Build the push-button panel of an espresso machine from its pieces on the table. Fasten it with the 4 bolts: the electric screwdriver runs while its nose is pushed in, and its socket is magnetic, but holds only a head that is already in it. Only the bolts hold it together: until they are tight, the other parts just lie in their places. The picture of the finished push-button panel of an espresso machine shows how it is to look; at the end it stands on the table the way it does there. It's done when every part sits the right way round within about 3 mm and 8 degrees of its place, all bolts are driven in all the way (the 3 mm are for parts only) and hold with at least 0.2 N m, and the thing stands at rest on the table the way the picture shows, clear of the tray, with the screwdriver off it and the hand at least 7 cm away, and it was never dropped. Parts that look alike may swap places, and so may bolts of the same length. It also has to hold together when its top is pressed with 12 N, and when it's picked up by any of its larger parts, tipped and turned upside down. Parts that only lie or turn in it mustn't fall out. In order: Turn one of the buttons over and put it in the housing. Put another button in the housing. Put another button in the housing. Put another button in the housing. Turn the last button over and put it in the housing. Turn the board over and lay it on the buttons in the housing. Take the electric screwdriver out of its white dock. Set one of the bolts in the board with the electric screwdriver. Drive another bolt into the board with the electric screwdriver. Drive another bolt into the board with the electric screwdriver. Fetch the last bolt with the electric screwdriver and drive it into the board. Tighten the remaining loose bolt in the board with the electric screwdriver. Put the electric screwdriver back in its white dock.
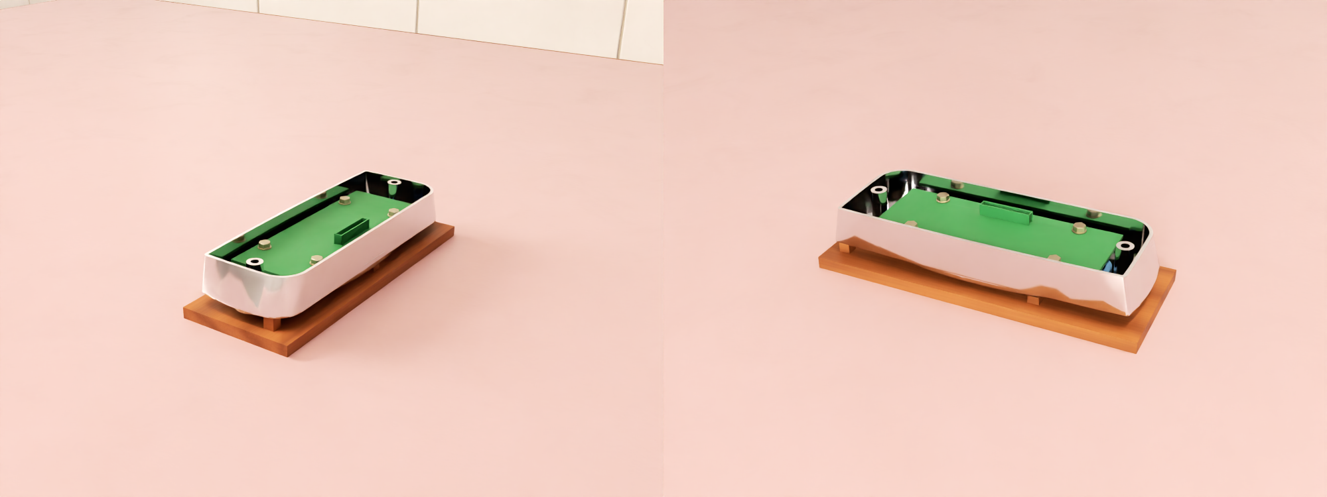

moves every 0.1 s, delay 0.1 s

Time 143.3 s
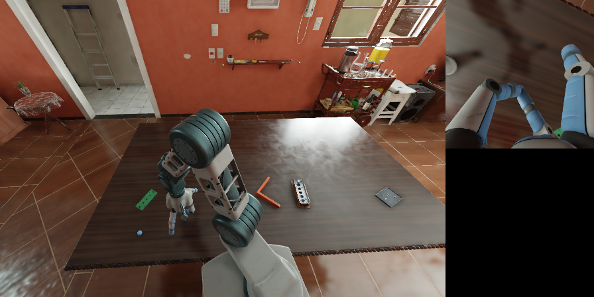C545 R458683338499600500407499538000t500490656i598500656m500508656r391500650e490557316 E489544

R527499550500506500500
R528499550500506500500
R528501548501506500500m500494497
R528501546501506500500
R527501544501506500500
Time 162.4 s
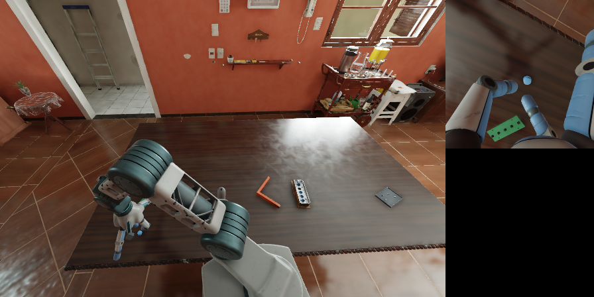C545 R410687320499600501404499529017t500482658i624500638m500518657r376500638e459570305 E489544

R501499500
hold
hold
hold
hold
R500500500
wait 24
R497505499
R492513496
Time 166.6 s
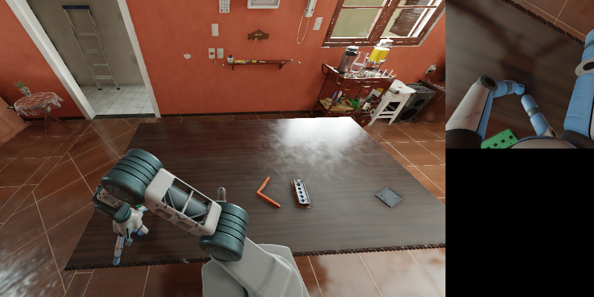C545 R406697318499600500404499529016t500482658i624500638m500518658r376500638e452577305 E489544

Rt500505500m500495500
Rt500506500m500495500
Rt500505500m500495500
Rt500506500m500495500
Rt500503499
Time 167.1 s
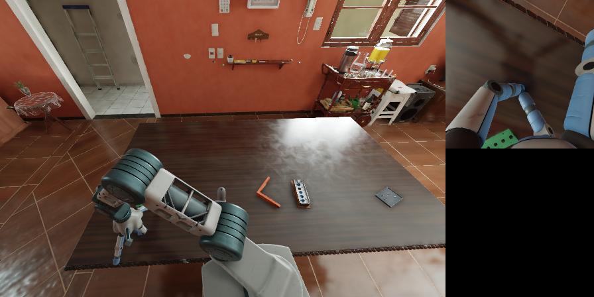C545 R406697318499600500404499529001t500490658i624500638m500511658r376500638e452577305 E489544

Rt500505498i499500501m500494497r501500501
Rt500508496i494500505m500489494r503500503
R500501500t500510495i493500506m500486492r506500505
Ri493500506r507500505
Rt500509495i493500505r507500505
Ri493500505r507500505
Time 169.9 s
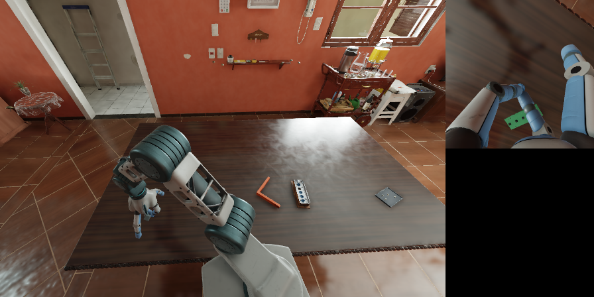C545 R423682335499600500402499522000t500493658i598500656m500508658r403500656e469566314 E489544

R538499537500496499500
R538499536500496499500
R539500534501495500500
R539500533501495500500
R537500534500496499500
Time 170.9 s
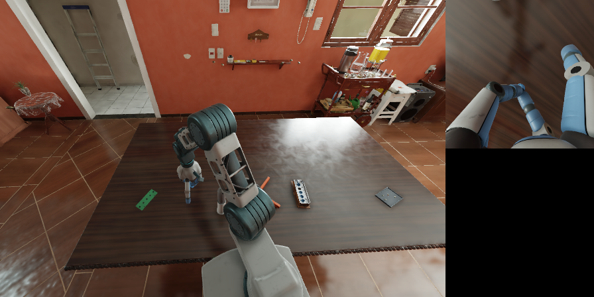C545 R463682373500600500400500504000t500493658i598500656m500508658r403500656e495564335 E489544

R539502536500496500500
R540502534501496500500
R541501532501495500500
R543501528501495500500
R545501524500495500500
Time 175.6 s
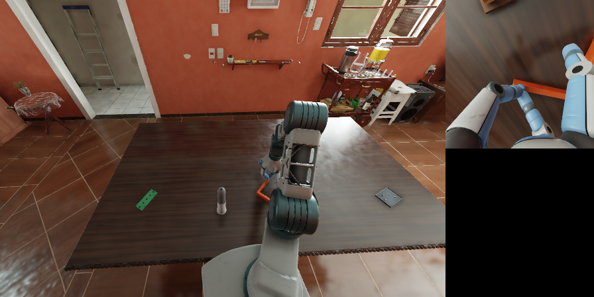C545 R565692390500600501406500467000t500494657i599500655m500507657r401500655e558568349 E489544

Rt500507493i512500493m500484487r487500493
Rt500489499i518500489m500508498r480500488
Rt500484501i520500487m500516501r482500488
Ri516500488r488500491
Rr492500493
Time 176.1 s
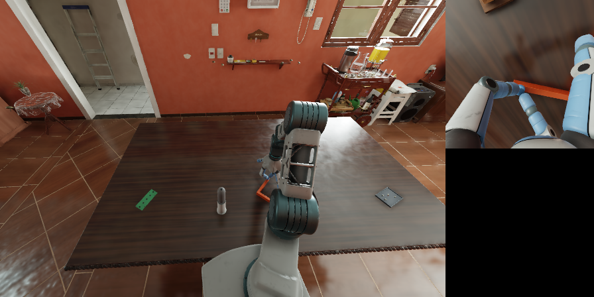C545 R565692390500600501406500467019t500480657i619500642m500518657r382500643e558568349 E489544

Rt500497501m500504501r494500495
hold
R500500500500504500500
R500501500500509500500
R500501499500516500500
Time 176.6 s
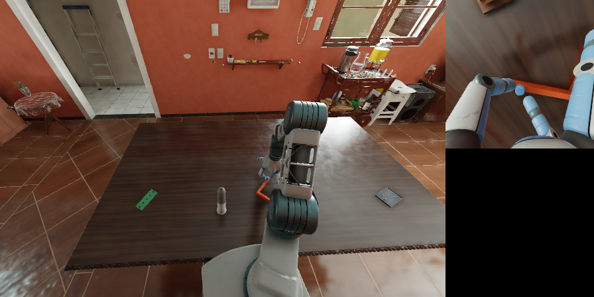C545 R565692390500600501404500471026t500478658i624500638m500522657r376500638e558568349 E489544

R500501499500522500500
R500501500500525500500
R500501501500527500500
R501501501500526500500
R501501500500524500500
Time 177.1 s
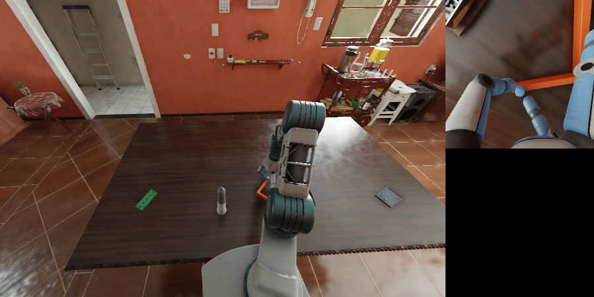C545 R565693390500600501401500513026t500478658i624500638m500522657r376500638e557569349 E489544

R501501500500522500500
R500502500500521500500
R500504500500522500500
R500505500500524500500
R499504500500519500500
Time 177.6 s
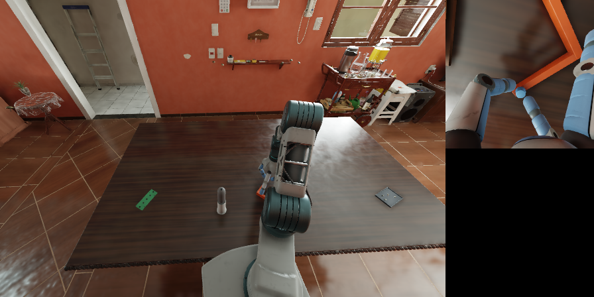C545 R566694390500600501415499552026t500478658i624500638m500522657r376500638e556569350 E489544

hold
hold
hold
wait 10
R499501501t500504500m500497500
Rt500506500m500495500
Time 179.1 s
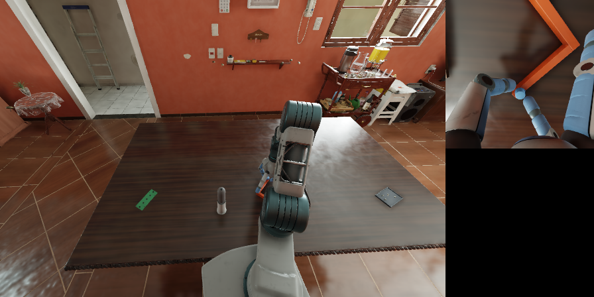C545 R565695390500600501422499562026t500478658i624500638m500522657r376500638e556570351 E489544

Rm500495500
Rt500506500m500495500
Rt500506500m500495500
Rt500502498i499500501m500497498r501500501
Rt500501498i497500503r503500502
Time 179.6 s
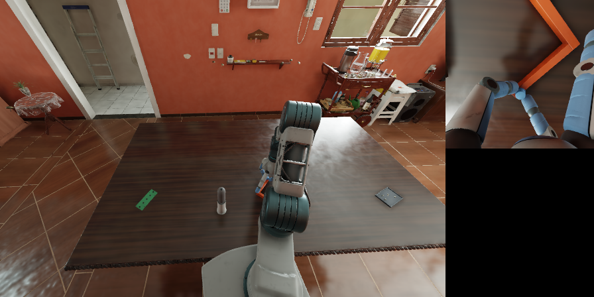C545 R565695390500600501422499562015t500485659i624500638m500518659r376500638e556570351 E489544

Ri496500504r503500503
Rm500497498r504500503
Rr505500504
hold
Rr503500503
hold
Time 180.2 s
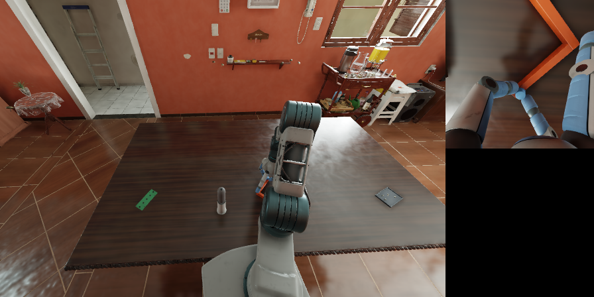C545 R565695390500600501422499562015t500484657i620500642m500518657r382500643e556570351 E489544

R502499501498501501500
R505497502496501503500r499500499
R507497505497500503500r497500498
R507498507
R505500506
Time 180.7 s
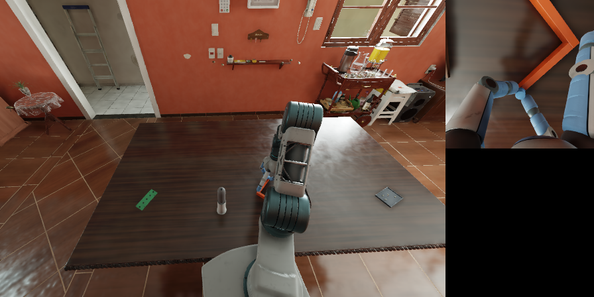C545 R567695391497600497422499563015t500484657i620500642m500517657r382500644e558571352 E489544

R504501505
R503502504
R502502503
R501503501
R501503501
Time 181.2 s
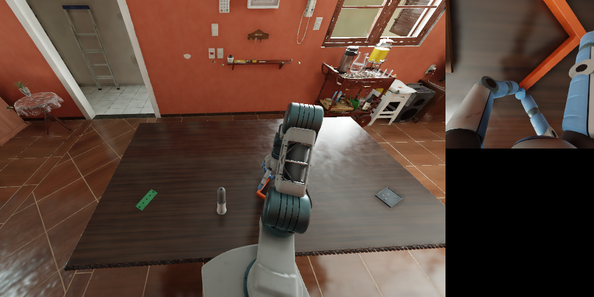C545 R569695394497600497422499563015t500484657i620500642m500517657r381500643e559573354 E489544

R501503500
R500503500
R500503500
R499503500
R499503500
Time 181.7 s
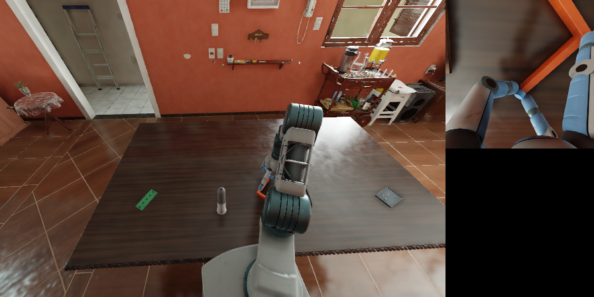C545 R569697394497600497422499563015t500484657i620500642m500517657r381500643e560574354 E489544

R498503499
R499502499
R499502499m500498500
R500502500
R501501502
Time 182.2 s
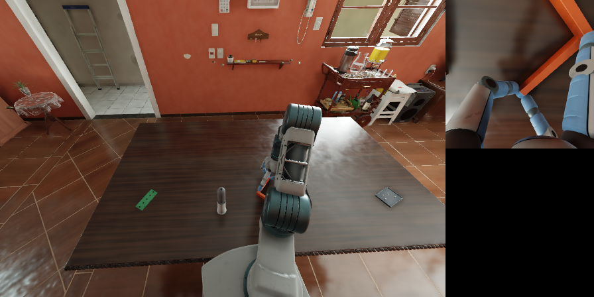C545 R568698394497600497422499563014t500484657i620500642m500517657r381500643e559575355 E489544

R503499506501500499500
R505498511503500497500
R501497517503500497500t500502499
R495497522502500498500
R493500520
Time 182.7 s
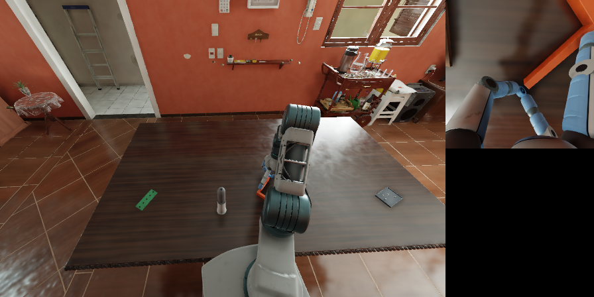C545 R570698398500600500422500563013t500484657i620500642m500516657r381500643e559575356 E489544

R495504513t500501500m500498499
R498504507
hold
hold
R500501500
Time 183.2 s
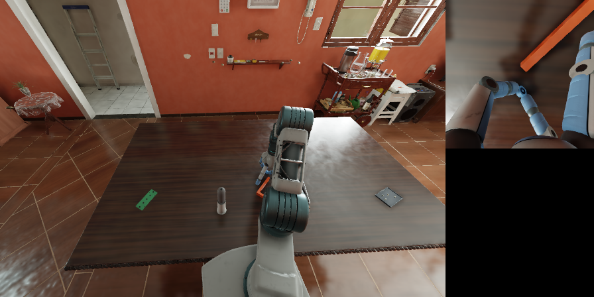C545 R568698404500600500422500563013t500484657i620500642m500516657r381500643e557578359 E489544

hold
hold
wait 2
Rm500499500
Rt500501500
Rt500499500m500501500
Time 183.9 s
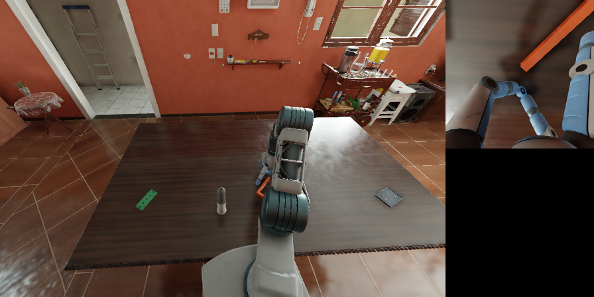C545 R568698404500600501422500563013t500484657i620500642m500516657r381500643e557578359 E489544

Rt500496500m500504500
Rt500495500m500505500
hold
Rt500496500
Rt500497500
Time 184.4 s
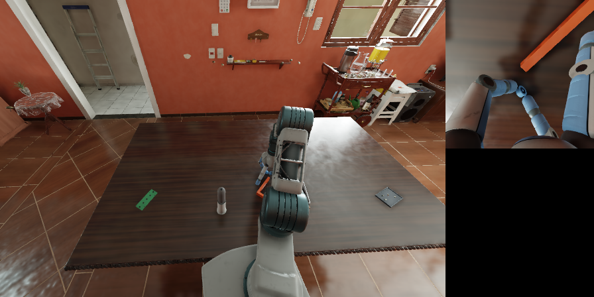C545 R568699404500600501422500563022t500480657i620500642m500521657r381500643e557578359 E489544

R498499499
R493494497t500499500
R488491496t500501500i502500498r498500498
R486493501i503500497m500501500r497500497
R489497508t500501500r496500496
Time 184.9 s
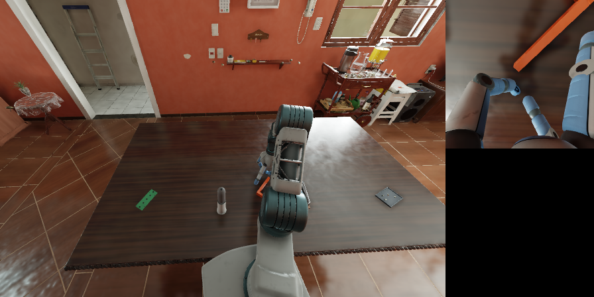C545 R564696404500600501422500563025t500478657i621500641m500521657r379500641e554576358 E489544

R496499510i503500497
R502499509t500499500
R505500508i501500499
R506500508
R507494508
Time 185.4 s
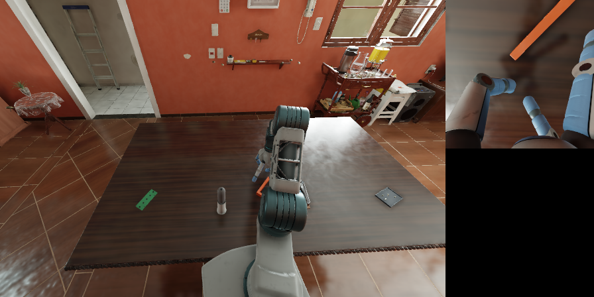C545 R564696408500600501422500563026t500477657i624500639m500522657r377500638e553578359 E489544

R508487506t500504500i501500499m500496500r499500500
R509481501500503500500
R512480496500506500500t500501500m500499500
R517487493500509500500t500506497i497500502m500490495r503500502
R519496491500511500500t500512494i493500506m500480490r505500504
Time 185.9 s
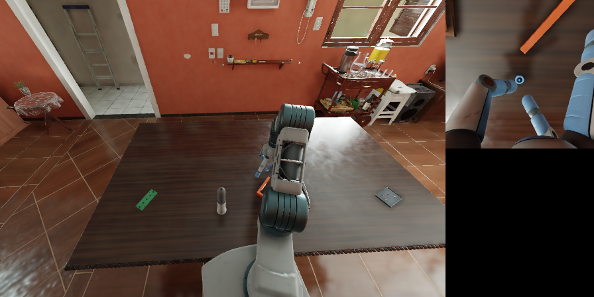C545 R569688409500600501426500567020t500480657i624500638m500519657r376500638e556575357 E489544

R512500494t500515492m500477487r507500506
R503500498500502500500i493500505r507500505
Rt500505498i493500505m500493496r507500505
Rt500492505i507500494m500514507r494500495
Ri507500494r491500493
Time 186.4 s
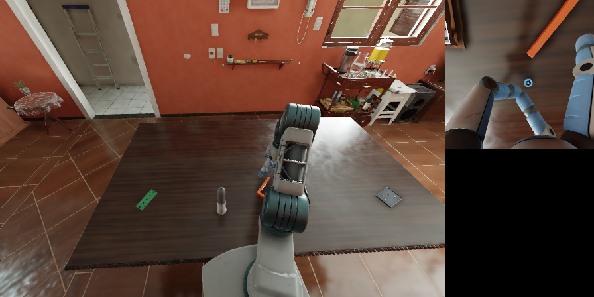C545 R573688407500600501431500573000t500490653i614500646m500505650r385500645e558574355 E489544

Rt500493504i507500494
Ri504500497
Ri502500499
Ri502500499
Rm500500501
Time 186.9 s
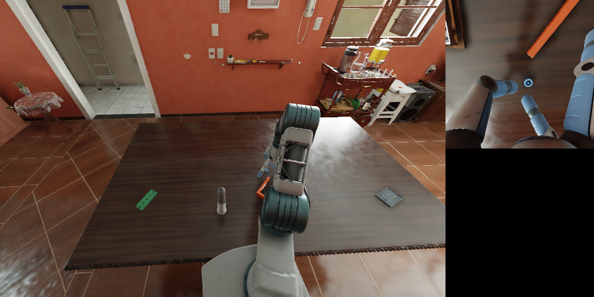C545 R573688407500600501431500573017t500482657i624500638m500518657r376500638e558574355 E489544

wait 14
R499502500
R494509500
R489515501
R489518502
R492517502
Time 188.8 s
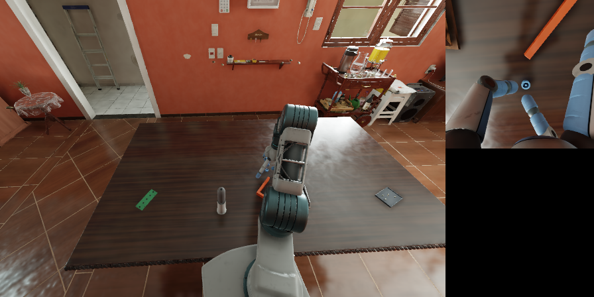C545 R571691407500600501431500573017t500482657i624500638m500518658r376500638e557576357 E489544

R497513501
R499507501
hold
R500501500
Rt500504500m500495500
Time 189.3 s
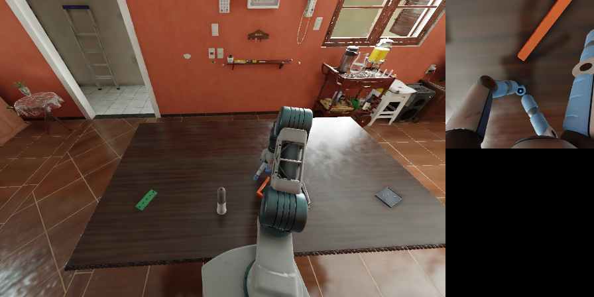C545 R568697408500600501431500573017t500482657i624500638m500518658r376500638e556579359 E489544

hold
Rt500505500m500494500
Rt500505500m500494500
Rt500505500m500494500
Rt500505500m500494499
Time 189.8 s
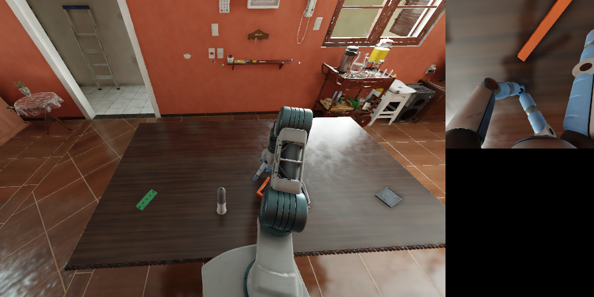C545 R568697408500600501431500573006t500488657i624500638m500512658r376500638e556579359 E489544

Rt500505500m500495499
Rt500503498i499500501m500495497r501500501
Rt500506496i496500503m500489494r503500503
Rt500509494i493500506m500484490r507500506
Ri493500506r507500506
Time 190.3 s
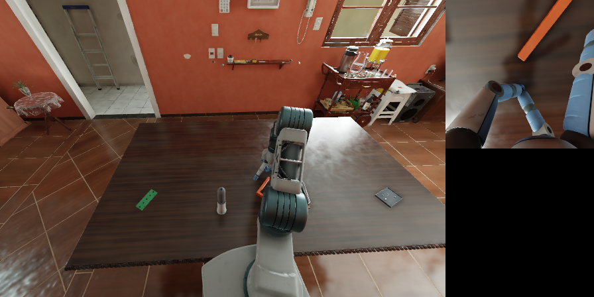C545 R568697408500600501431500573000t500491657i622500640m500508658r377500639e556579359 E489544

Ri493500505r507500506
Ri493500505r507500505
Ri493500505r507500505
Ri493500505r507500505
Ri493500505r507500505
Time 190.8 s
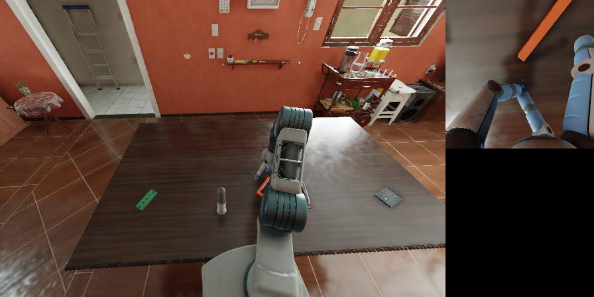C545 R568697408500600501431500573000t500491657i613500647m500508657r387500647e556579359 E489544

Ri493500504r507500504
Ri493500504r504500502
Ri494500503
Ri494500503r504500502
Ri495500502r505500503
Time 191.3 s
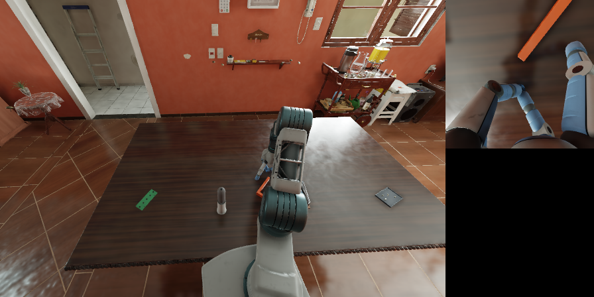C545 R568697408500600501431500573000t500491657i603500653m500508657r395500652e556579359 E489544

Ri496500502r505500503
hold
Rr501500500
hold
hold
Rr502500501
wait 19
R500498500t500508495m500486491
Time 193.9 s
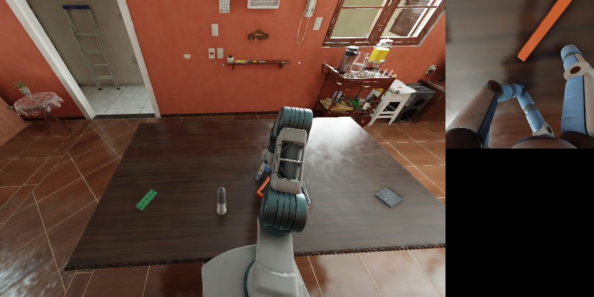C545 R568697408500600501431500573000t500491657i597500656m500508657r402500656e556579359 E489544

R501490498500501500500m500487492
R505480495t500507496m500488493
R514474489500503500500t500506497m500489494
R523473483500505500500
R530479477500507500500m500490495
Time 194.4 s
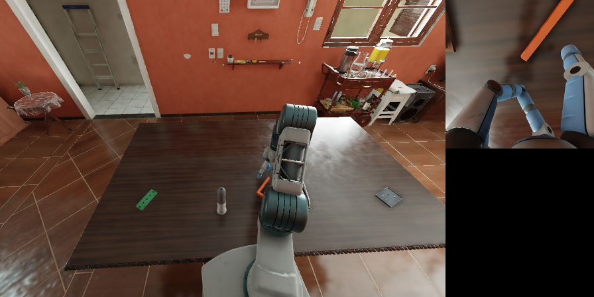C545 R571690405501600501433499574000t500491657i597500656m500508657r402500656e557574355 E489544

R532485473499508500500
R533493469499508501500
R534498466500508500500t500505497m500491495
R534502466500509500500
R533504468499508500500
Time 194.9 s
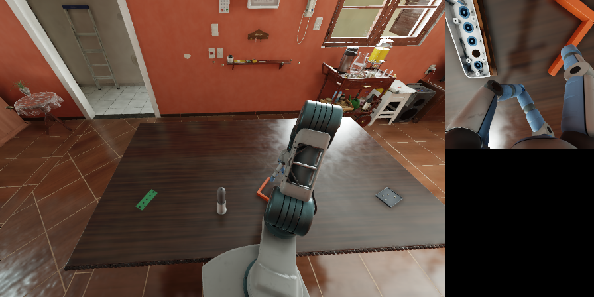C545 R590683389501600501445499584000t500491657i597500656m500508657r402500656e568566342 E489544

R532507471499507500500
R530509475499507500500
R524509480500506500500
R517507486500504500500
R508504493
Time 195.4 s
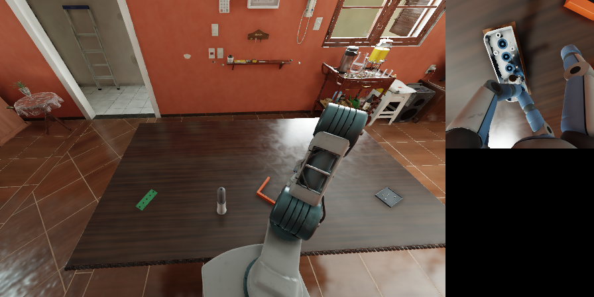C545 R604687376500600501455500589000t500491657i597500656m500508657r402500656e577566338 E489544

R502501498
hold
hold
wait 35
R500501500
R500506499
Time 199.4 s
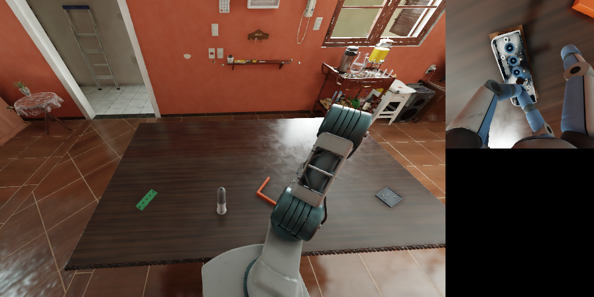C545 R606688375500600501457500590000t500491657i597500656m500508657r402500656e578567338 E489544

R500512499
R500514499
R500511499
R500508499
R500507499
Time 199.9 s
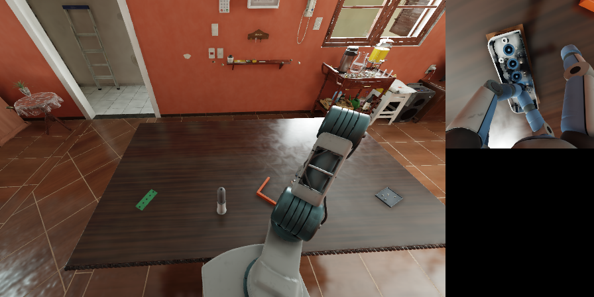C545 R606693374500600500457500590000t500491657i597500656m500508657r402500656e580569340 E489544

R500506499
hold
hold
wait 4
Rt500504498i503500499m500493496r498500499
Rt500501499i513500493m500498498r488500493
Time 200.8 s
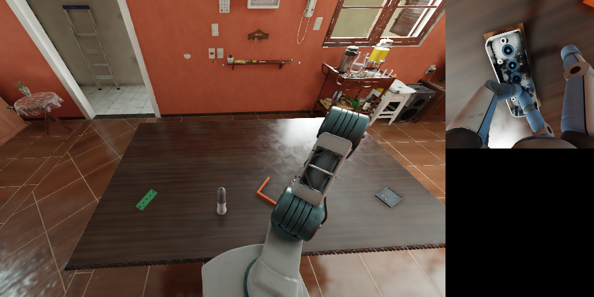C545 R606695374500600501457499590000t500491657i597500656m500508657r402500656e581570341 E489544

Rt500496500i515500491m500504499r485500491
Rt500495501i523500484m500506500r477500484
Rt500495501m500507501
hold
R499499501t500496501m500506502r495500496
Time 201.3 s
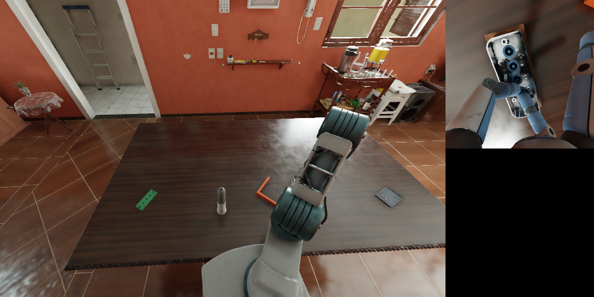C545 R606695374500600501457500590004t500488657i621500641m500511656r379500641e581570341 E489544

Rm500506502
R499497500t500497501i501500499m500507502r499500499
R500494500t500498501m500507503
R499488500t500486501m500520502
R497480499t500476500m500534500
